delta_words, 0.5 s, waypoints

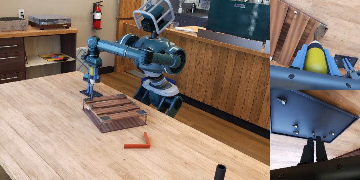R -254 777 1910, -7 88 -47, 99 1 -13, 7. L -203 575 1661, 1 100 0, -69 0 73, 35. Base. Camera 803, 3 36 93, 100 -8 0

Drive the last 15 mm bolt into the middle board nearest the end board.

R right 1 down 6 away 1 open 2 L down 1 near 1 close 35 B500500500
